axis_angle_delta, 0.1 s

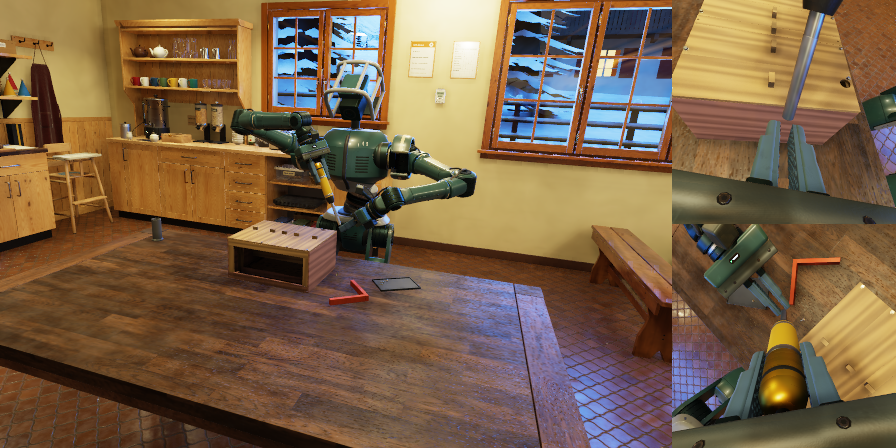R 425 4 1123, 8 44 -89, 81 -55 -20, 31. L 441 98 962, -14 -79 -60, -98 18 0, 9. Base. Camera 1799 502 1369, -92 -29 -27, -32 95 5

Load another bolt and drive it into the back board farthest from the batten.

right position: 0.0 0.0 0.1; rotation: 0.98 -0.20 -0.02 0.1; gripper: 0.0
left position: 0.0 0.0 0.0; gripper: 1.0
base: 0.0 0.0 0.0
